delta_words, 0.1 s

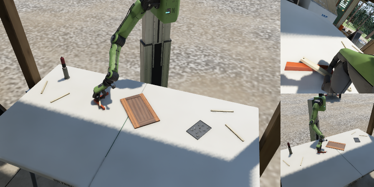R -316 1178 1316, -7 100 -3, -98 -7 -18, 0, tips 18 36 106, 19 57 107, 6 44 64, -10 42 57. Base. Camera 1197, -1 65 76, 100 1 0

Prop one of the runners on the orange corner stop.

R down 1 tipaway 0t500503499i500497498m500500500r500500500 B500500500
